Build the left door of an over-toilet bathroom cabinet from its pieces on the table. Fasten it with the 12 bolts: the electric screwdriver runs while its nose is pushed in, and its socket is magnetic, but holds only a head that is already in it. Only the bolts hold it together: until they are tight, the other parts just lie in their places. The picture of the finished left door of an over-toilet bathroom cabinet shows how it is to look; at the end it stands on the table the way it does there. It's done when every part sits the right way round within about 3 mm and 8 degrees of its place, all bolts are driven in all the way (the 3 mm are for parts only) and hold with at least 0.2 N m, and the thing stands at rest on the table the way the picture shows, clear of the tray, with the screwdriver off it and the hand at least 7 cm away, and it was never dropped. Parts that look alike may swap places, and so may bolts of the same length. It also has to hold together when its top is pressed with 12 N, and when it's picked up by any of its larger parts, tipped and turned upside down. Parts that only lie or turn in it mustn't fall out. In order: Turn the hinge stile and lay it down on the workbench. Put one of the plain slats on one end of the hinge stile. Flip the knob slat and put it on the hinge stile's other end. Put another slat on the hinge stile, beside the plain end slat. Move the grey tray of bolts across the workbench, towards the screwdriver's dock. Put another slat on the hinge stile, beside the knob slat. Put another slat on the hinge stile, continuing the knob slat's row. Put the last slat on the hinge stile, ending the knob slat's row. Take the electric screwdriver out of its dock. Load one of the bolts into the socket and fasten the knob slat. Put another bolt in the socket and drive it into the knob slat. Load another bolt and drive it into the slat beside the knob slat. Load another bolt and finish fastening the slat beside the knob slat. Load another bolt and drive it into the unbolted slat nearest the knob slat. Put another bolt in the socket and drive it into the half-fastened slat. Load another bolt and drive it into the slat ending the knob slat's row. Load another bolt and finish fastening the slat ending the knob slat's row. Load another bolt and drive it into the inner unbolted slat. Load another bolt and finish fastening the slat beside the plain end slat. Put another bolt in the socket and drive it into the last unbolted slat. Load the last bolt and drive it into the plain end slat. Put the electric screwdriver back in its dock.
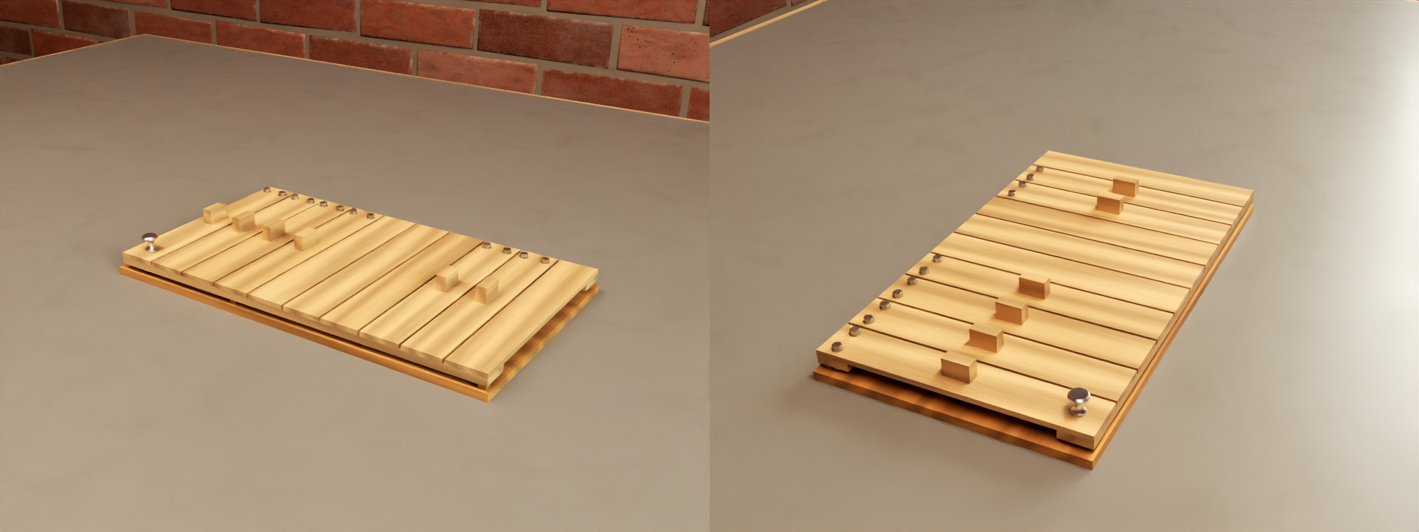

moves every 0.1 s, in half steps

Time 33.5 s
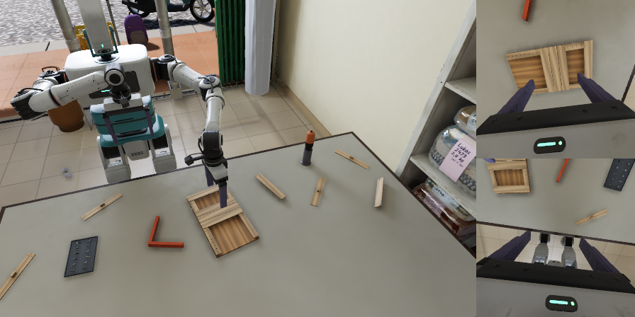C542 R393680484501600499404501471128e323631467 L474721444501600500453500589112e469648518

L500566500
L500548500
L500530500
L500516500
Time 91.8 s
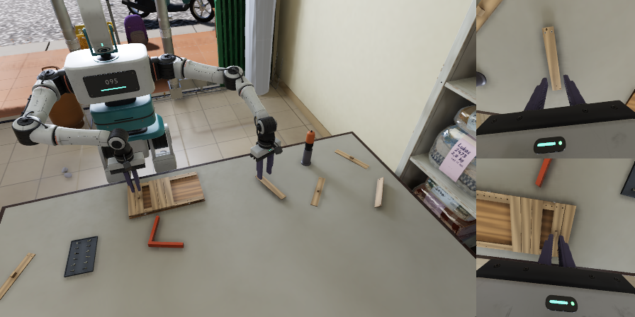C542 R388732464501600499404501471014e314654463 L523737489500600501421500438042e490653554

L502538501
L503536499
L500528500
L499522502
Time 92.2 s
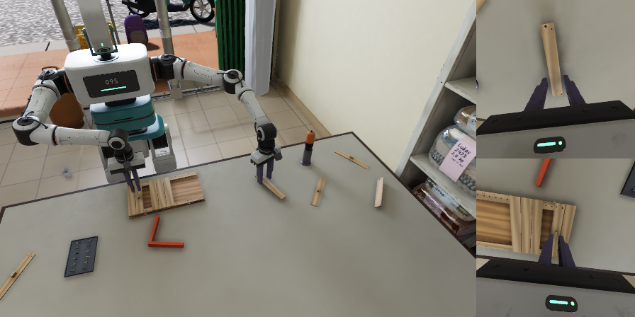C542 R388732464501600499404501471014e314654463 L523745489500600501421501438042e490656552

L501516503
L502508501
L500504500
hold
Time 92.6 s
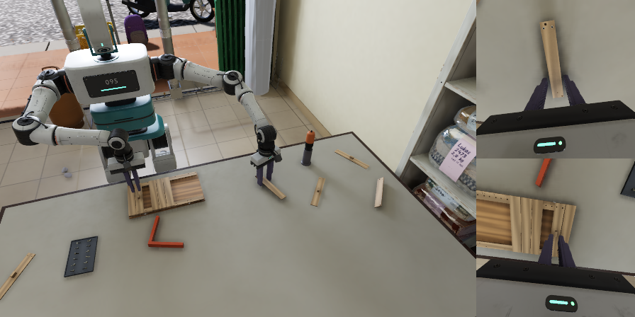C542 R388732464501600499404501471014e314654463 L523747489500600501421501438042e489657552

hold
L500500500500502500460
L500500500500500500460
L500500500500500500460
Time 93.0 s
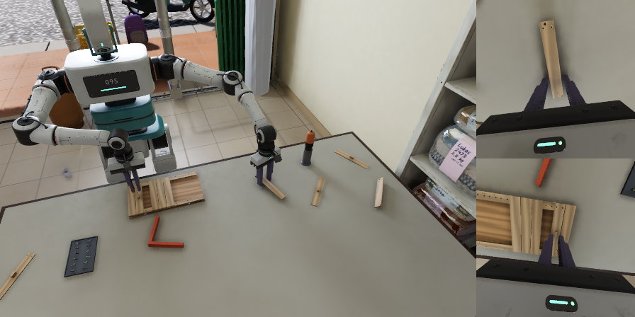C542 R388732464501600499404501471014e314654463 L523747489500600501421501439042e489657552

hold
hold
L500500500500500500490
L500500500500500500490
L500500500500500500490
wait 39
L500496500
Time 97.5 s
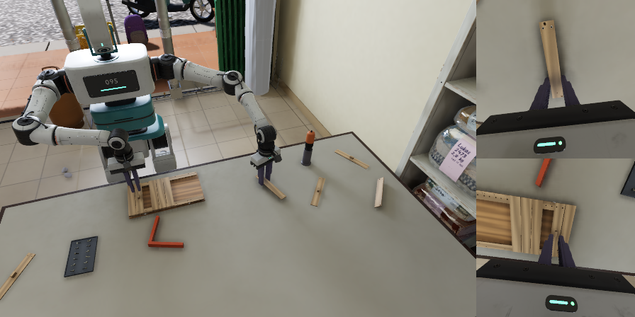C542 R388732464501600499404501471014e314654463 L523747489500600501421501439028e489657552

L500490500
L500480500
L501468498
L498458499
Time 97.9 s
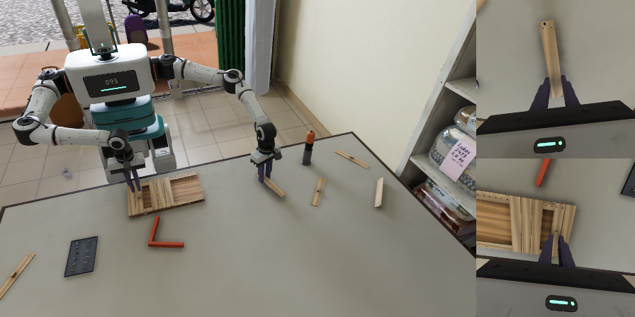C542 R388732464501600499404501471014e314654463 L523743489500600501421501439028e490656553

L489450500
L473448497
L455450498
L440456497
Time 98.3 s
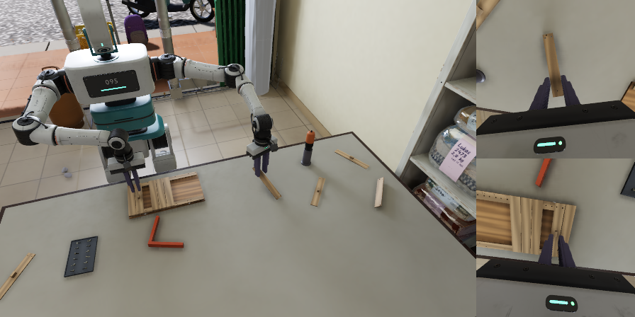C542 R388732464501600499404501471014e314654463 L519733488500600501421501439029e491651558

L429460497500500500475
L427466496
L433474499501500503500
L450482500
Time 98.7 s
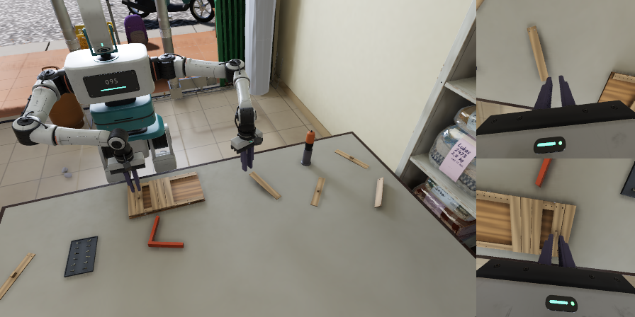C542 R388732464501600499404501471014e314654463 L502724488501600500421501439017e492648562

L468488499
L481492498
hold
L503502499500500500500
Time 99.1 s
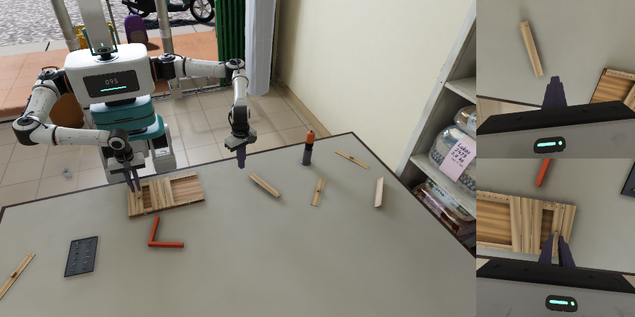C542 R388732464501600499404501471014e314654463 L498722488500600501421501439000e492648562

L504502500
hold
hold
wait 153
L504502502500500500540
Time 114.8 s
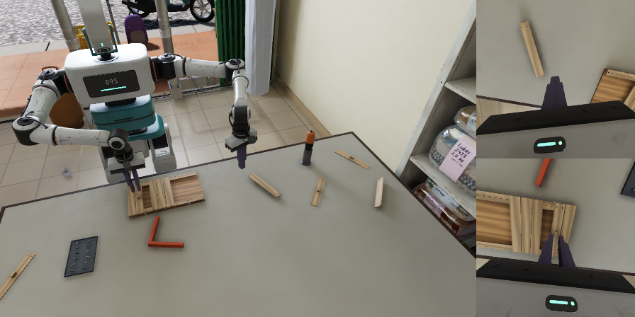C542 R388732464501600499404501471014e314654463 L498723488500600501421501439000e492648562

L512508503500498500540
L523516503500496500540
L540526504500496500540
L553534508500494500540
